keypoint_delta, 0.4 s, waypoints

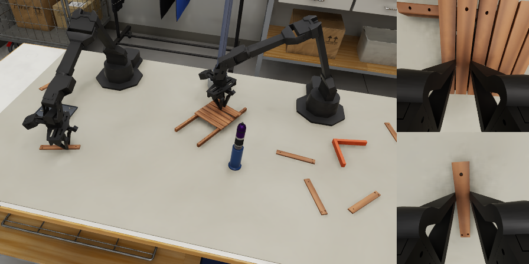R -454 875 830, 0 100 0, 6 0 -100, 20. L 136 852 1067, 6 100 -5, -66 0 -75, 20. Camera 887, 3 69 73, 100 -4 0

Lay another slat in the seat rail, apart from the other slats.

R500500500501500496500500505 L500500500490500489510500511
